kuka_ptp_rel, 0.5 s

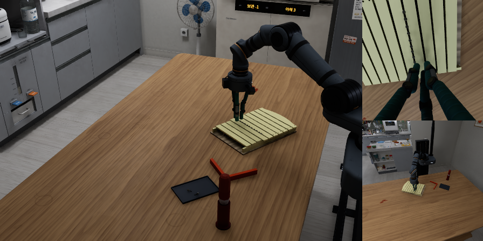R joints 30 0 54 72 -17 63 -47, 596 -305 64, 0 0 -100, -1 100 0, 14. Torso joints 710. Base. Camera 192 1249 945, 34 -80 -49, -92 -39 -2

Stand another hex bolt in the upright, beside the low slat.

PTP_REL {A1 -5.11, A2 -5.29, A3 -10.50, A4 22.18, A5 6.46, A6 -18.20, A7 -2.58}
